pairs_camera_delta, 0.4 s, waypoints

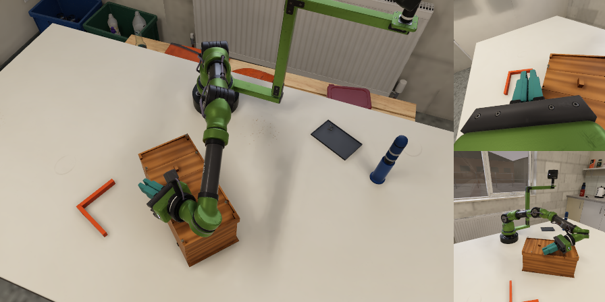R -206 91 948, -73 -28 62, 63 -63 45, 6. Camera 1014, 1 -58 -82

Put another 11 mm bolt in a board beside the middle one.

position x=+16 y=-12 z=+15 rotation rx=+0.0 ry=+0.1 rz=+0.0 grip=-6
